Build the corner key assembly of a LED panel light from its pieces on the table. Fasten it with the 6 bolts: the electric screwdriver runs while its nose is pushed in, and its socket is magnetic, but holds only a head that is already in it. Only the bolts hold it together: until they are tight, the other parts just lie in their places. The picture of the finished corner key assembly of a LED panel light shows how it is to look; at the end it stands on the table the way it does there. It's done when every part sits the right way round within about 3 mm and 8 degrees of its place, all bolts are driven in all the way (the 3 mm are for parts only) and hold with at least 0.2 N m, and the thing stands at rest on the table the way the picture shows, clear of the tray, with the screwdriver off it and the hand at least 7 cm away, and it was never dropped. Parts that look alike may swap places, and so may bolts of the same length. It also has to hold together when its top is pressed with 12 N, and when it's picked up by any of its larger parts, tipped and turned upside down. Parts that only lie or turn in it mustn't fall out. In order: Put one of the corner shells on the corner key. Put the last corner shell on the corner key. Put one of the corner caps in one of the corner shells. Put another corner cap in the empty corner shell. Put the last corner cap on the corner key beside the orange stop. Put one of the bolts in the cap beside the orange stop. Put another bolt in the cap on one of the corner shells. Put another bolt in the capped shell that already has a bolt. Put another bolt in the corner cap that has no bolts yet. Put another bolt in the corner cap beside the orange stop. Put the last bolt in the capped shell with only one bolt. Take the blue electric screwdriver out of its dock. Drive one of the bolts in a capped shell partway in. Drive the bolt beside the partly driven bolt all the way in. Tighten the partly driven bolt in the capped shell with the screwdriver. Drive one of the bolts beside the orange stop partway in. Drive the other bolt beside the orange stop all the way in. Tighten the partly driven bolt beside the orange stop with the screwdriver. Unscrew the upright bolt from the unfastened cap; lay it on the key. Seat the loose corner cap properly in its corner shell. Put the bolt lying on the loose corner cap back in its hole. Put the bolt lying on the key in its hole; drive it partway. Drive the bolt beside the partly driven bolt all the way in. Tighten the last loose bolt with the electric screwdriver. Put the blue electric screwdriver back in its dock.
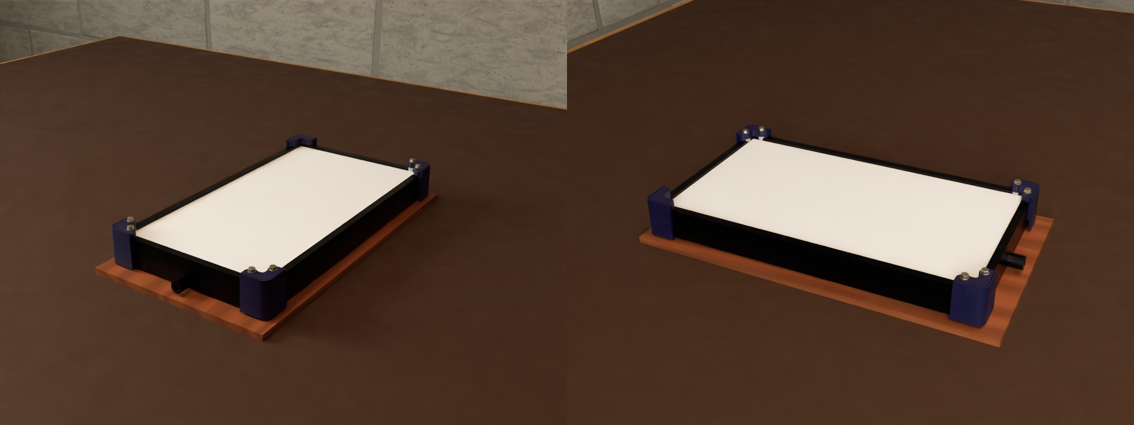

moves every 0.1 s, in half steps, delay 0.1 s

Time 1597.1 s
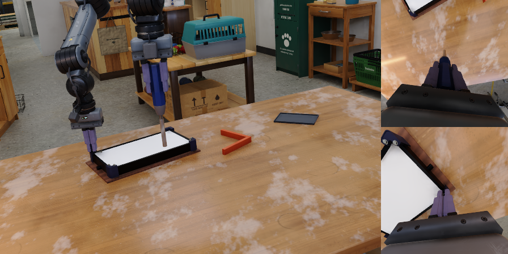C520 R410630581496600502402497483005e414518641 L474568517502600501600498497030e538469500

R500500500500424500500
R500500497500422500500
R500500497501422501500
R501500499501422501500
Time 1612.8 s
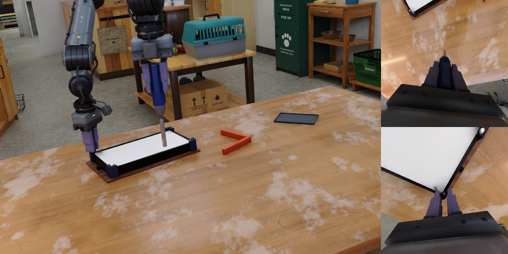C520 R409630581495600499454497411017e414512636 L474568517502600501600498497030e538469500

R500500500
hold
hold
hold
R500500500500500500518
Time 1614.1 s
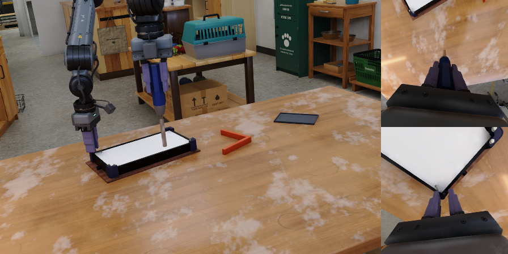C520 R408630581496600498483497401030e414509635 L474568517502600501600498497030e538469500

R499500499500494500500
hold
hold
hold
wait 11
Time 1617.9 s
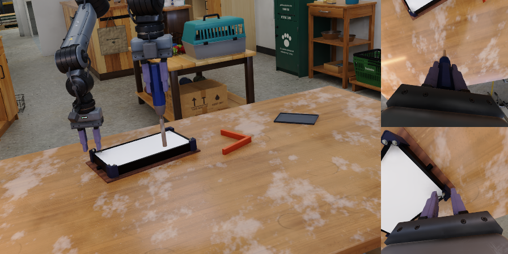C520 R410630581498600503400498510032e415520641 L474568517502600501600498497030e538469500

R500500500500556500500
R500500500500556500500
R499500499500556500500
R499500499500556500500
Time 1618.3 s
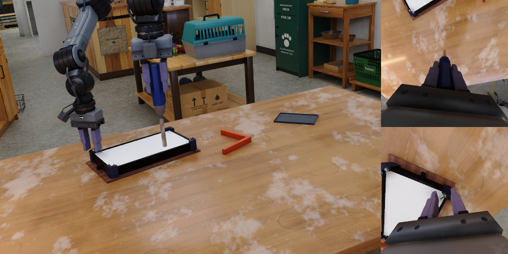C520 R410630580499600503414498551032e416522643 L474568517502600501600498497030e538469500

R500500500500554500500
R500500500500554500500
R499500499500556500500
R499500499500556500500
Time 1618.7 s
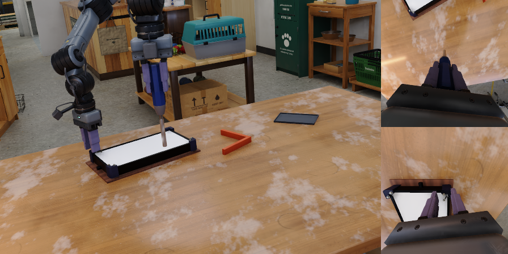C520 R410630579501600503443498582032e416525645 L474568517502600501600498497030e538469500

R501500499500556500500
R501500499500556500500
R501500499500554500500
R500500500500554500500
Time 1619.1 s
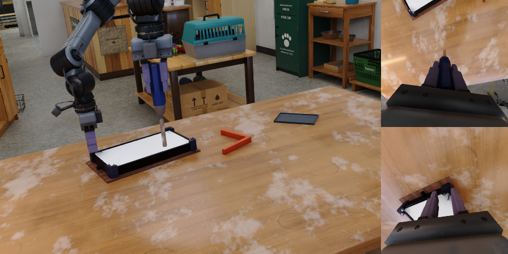C520 R410630578502600502482498598032e417528646 L474568517502600501600498497030e538469500

R500500500500556500500
R500500500500556500500
R499500499499542499500
R500500500499520499500
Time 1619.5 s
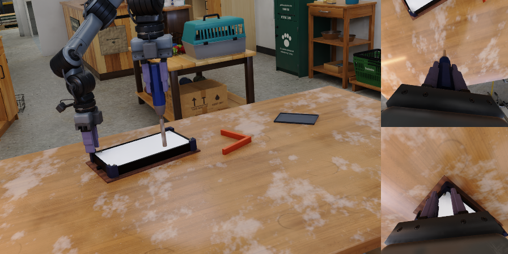C520 R409630578503600501521499598032e418530648 L474568517502600501600498497030e538469500

hold
R499500499
hold
hold
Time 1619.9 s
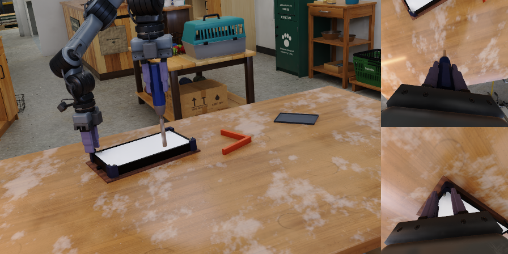C520 R409630578503600500523499597032e418530649 L474568517502600501600498497030e538469500

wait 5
R501500499500500500497
hold
hold
R500500500500500500497
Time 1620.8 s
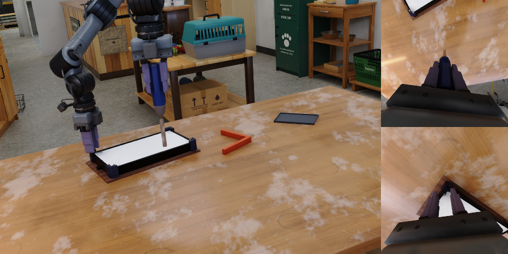C520 R409630578503600500523499597029e418530648 L474568517502600501600498497030e538469500

hold
R499500499500500500497
hold
R500500500500500500497
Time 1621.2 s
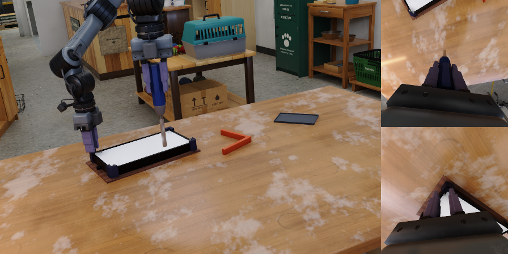C520 R409630578503600500523499597024e418530648 L474568517502600501600498497030e538469500

hold
R500500500500500500497
hold
R499500499500500500497
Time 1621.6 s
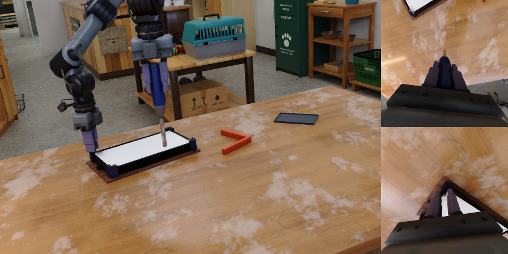C520 R409630578503600500523499597018e418530648 L474568517502600501600498497030e538469500

hold
R500498500500500500497
hold
R500500500500500500497
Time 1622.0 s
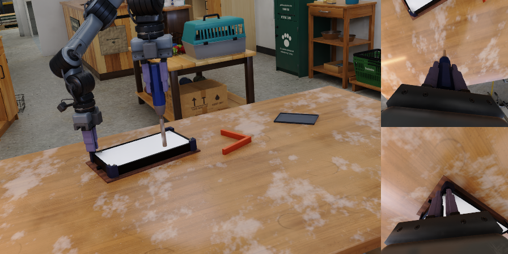C520 R409630578503600500523499597012e418530648 L474568517502600501600498497030e538469500

hold
R500500500500500500497
hold
hold
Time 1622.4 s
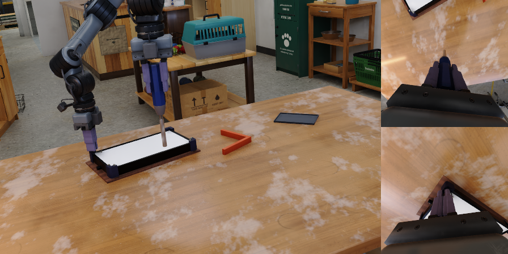C520 R409630578503600500523499597005e418530648 L474568517502600501600498497030e538469500

hold
hold
R500500500500500500507
hold
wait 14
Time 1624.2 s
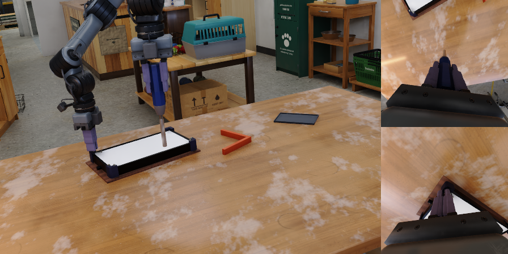C520 R409630578503600500523499597005e418530648 L474568517502600501600498497030e538469500

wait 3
R500500500500490500500
R500500500501470501500
R499500499501458501500
R499500499500456500500
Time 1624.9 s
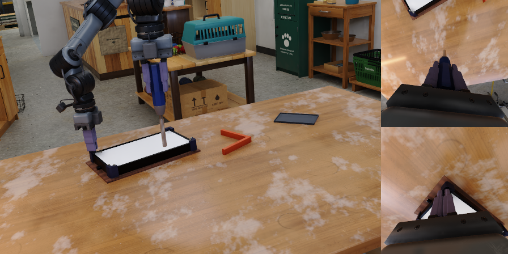C520 R409630578503600501508498600005e418529647 L474568517502600501600498497030e538469500

R500500500500456500500
R500500500500454500500
R500500500500464500500
hold
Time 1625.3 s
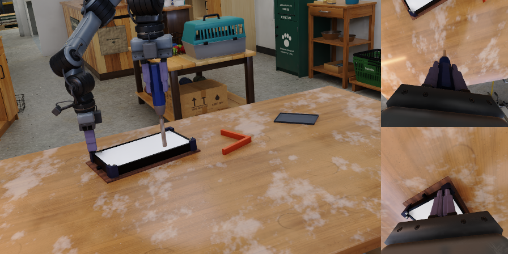C520 R410630579502600502475498597005e417527646 L474568517502600501600498497030e538469500

hold
R500500500500500500500
hold
R500500500500500500527e504508504
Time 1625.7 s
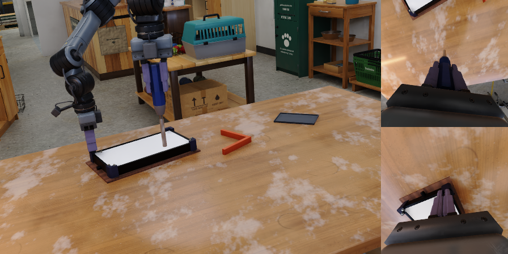C520 R410630579502600502471498596005e417527646 L474568517502600501600498497030e538469500

hold
hold
hold
hold
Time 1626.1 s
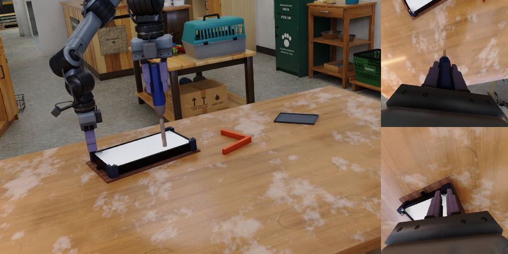C520 R410630579502600503471498596029e418528646 L474568517502600501600498497030e538469500

hold
hold
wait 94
R499496499499502501496
R500490500500506503500
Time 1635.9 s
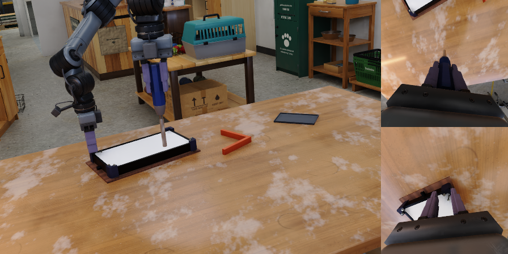C520 R410630579502600502471498596032e417528647 L474568517502600501600498497030e538469500

R501488499502512507500
R501494496500522511500
R504500496500528514496
R503500497500532517500
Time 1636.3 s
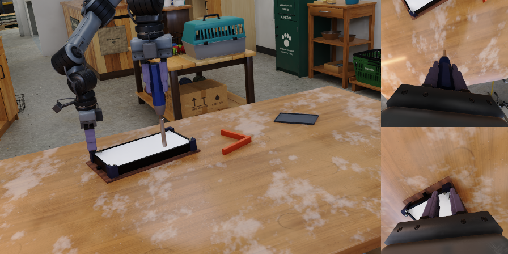C520 R410629578496600503484497599024e418529648 L474568517502600501600498497030e538469500

R504500496500532517496
R503500497500532517500
R503500497500534517496
R504500496500534517500
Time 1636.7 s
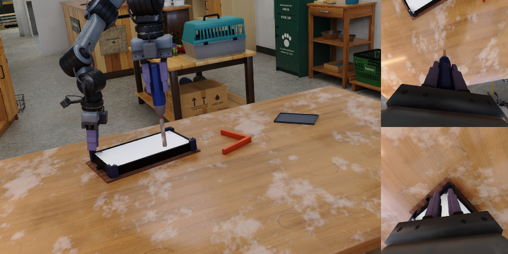C520 R410628577484599505509496599016e421531646 L474568517502600501600498497030e538469500

R504502498500532517496
R504500498502532518500
R503498497500532517500
R504498498500528514500
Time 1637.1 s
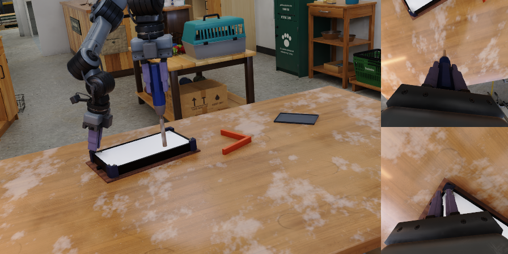C520 R410629577473596511535499594012e427533642 L474568517502600501600498497030e538469500

R501500501502522513500
R503504500500516508500
R501508499499508504500
R499508501500504503500
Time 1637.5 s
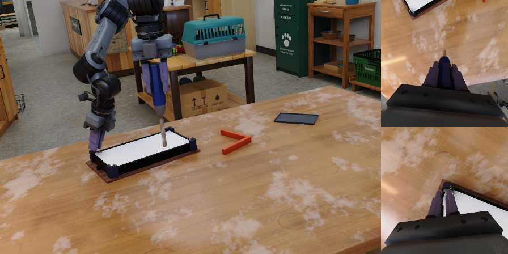C520 R411629577468593515548502587012e430533639 L474568517502600501600498497030e538469500

R501506501
R501506499
R501504499
hold
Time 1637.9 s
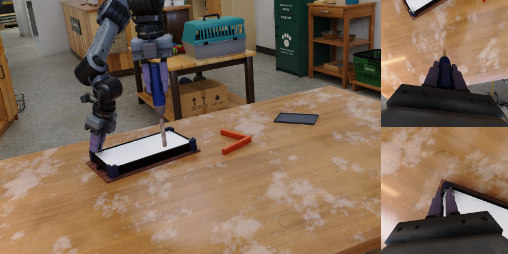C520 R411631577467593516549502587012e431534639 L474568517502600501600498497030e538469500

hold
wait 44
R500504500
R499508499
R500508500
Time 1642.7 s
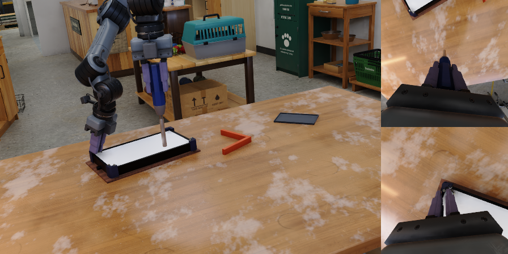C520 R411631577467593516549502587012e432534638 L474568517502600501600498497030e538469500

R500506500
hold
R499502499
R499502499500500500497
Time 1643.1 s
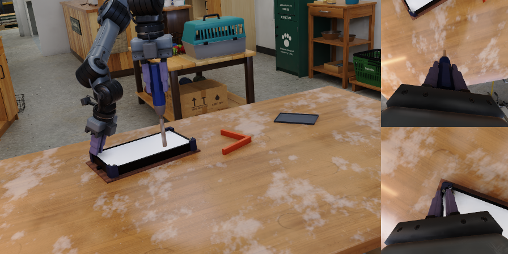C520 R411632577467593516549502587012e432534638 L474568517502600501600498497030e538469500

R500500500500500500508
R500500500
hold
R501500499500500500497
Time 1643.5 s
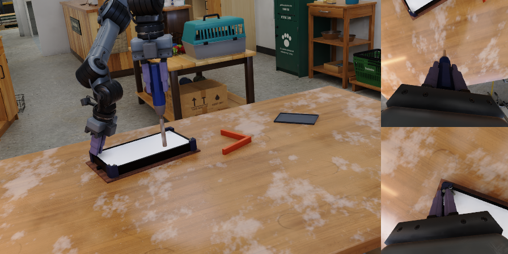C520 R411632577467593516549502587010e432534638 L474568517502600501600498497030e538469500

R501500499500500500497
R500500500
hold
hold
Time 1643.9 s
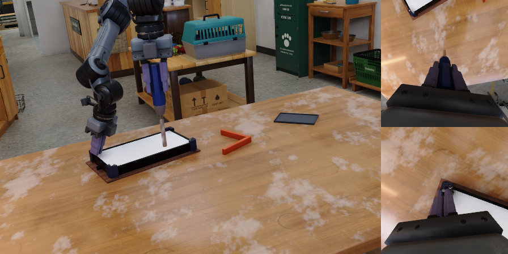C520 R411632577467593516549502587006e432534638 L474568517502600501600498497030e538469500

hold
hold
hold
hold
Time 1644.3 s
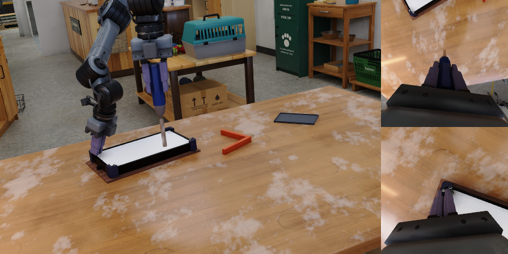C520 R411632577467593516549502587006e432534638 L474568517502600501600498497030e538469500

hold
hold
hold
hold
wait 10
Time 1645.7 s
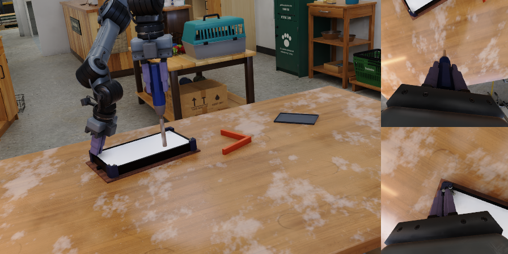C520 R411632577467593516549502587006e432534638 L474568517502600501600498497030e538469500

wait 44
R499500499500500500497
R499498499
R500496500
R500496500500500500504
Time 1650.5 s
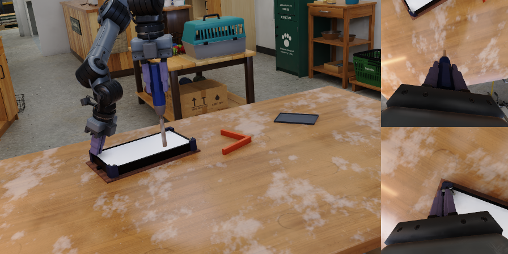C520 R411632577467593516549502587006e432534638 L474568517502600501600498497030e538469500

R500496500
hold
R500498500
hold
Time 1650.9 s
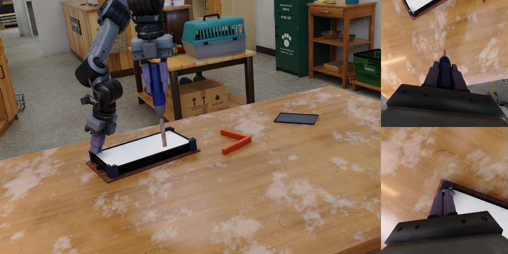C520 R411631577467593516549502587006e432534638 L474568517502600501600498497030e538469500

hold
hold
hold
hold
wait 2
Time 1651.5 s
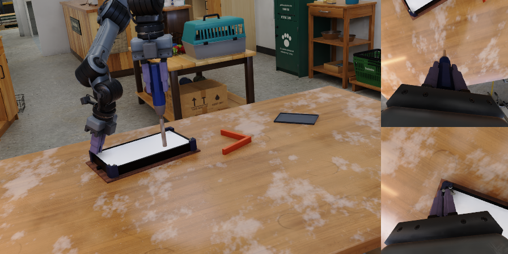C520 R411631577467593516549502587006e432534638 L474568517502600501600498497030e538469500

hold
hold
hold
hold
hold
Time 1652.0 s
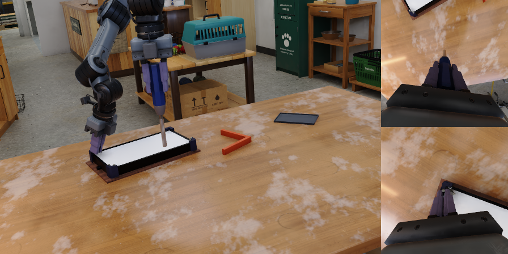C520 R411631577467593516549502587006e432534638 L474568517502600501600498497030e538469500

hold
hold
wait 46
R501498499
R501494499
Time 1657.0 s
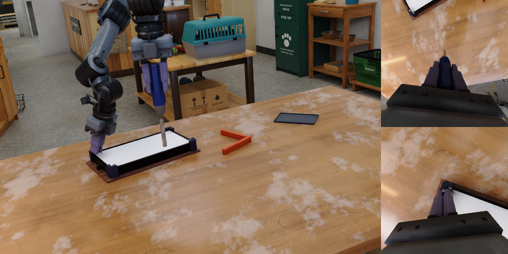C520 R411631577467593516549502587006e432534638 L474568517502600501600498497030e538469500

R500492497
R499490499
R500490497
R499490499
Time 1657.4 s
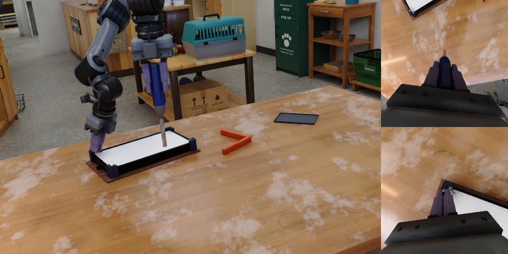C520 R411630577467593516549502587006e431533639 L474568517502600501600498497030e538469500

hold
R500496500
hold
hold
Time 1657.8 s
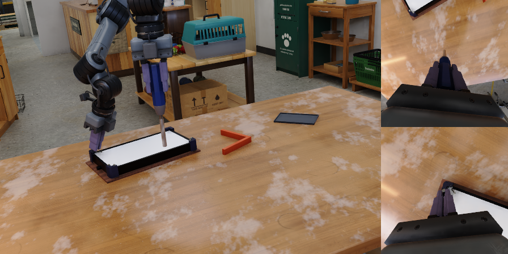C520 R411628577467593516549502587006e431533639 L474568517502600501600498497030e538469500

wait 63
R500494500
R501478499
R504468498496502496500
R511468500488510489500
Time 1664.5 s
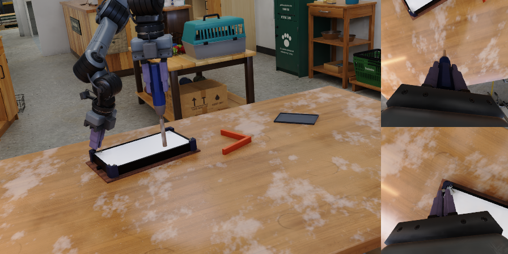C520 R411625576467593515549503587006e429533640 L474568517502600501600498497030e538469500

R517476502484516482500
R521490501480518478500
R524500498477518478500
R527502498477520481500
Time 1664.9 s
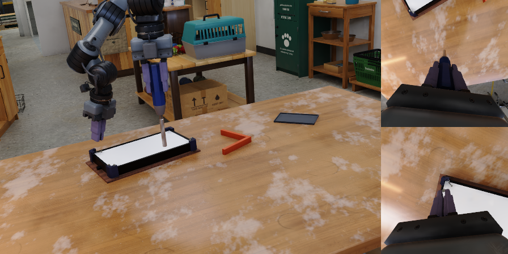C520 R415621576482598505560507580006e425537650 L474568517502600501600498497030e538469500

R527500495477520481500
R527500495476520479500
R525500497476520479500
R525500497477520481500
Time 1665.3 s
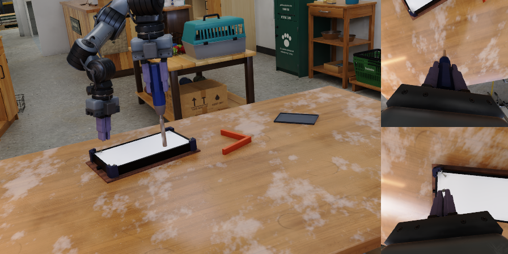C520 R421621576497599489573510568006e424543662 L474568517502600501600498497030e538469500

R524500495477522481500
R523498494476522482500
R523498494474522484500
R524498495474522484500
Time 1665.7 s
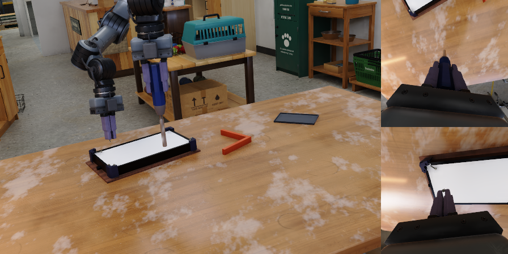C520 R426620575507596471584510553006e426548674 L474568517502600501600498497030e538469500

R523498497474524484500
R523498497476524485500
R523496497476524485500
R523494497474524486500
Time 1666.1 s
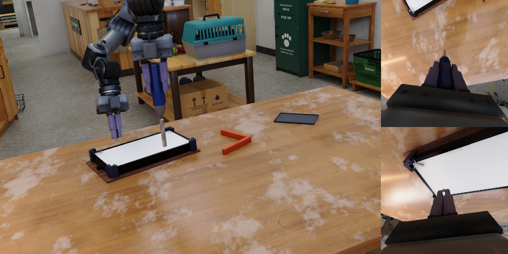C520 R431620574511587452593507535006e431553686 L474568517502600501600498497030e538469500

R523496500474524489500
R521496498474524489500
R521496495474524489500
R520494497474526492500
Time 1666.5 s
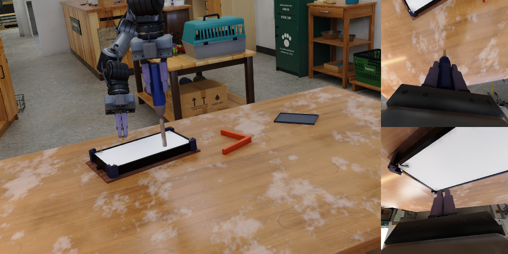C520 R435619574508575435599503516006e439556698 L474568517502600501600498497030e538469500

R523494497474526492500
R523500497476526493500
R520510497477524495500
R516532498480520498500
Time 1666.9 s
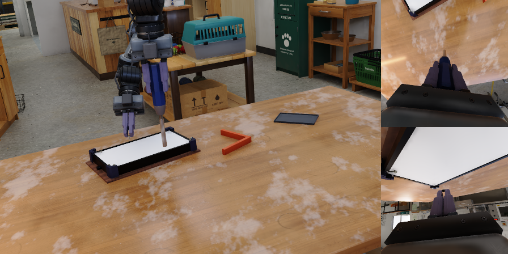C520 R439618574500564423600499499006e447558703 L474568517502600501600498497030e538469500

R508544500487514499500
R504540501494508500500
R503528500
R503518500
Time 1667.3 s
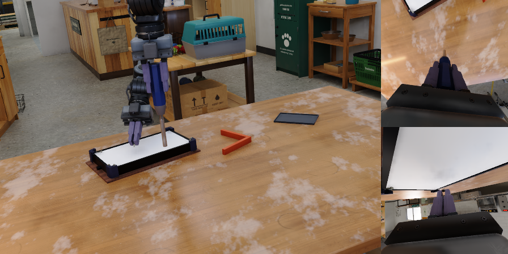C520 R442626574491555417599497488006e455561703 L474568517502600501600498497030e538469500

R501510499
R500506497
hold
hold
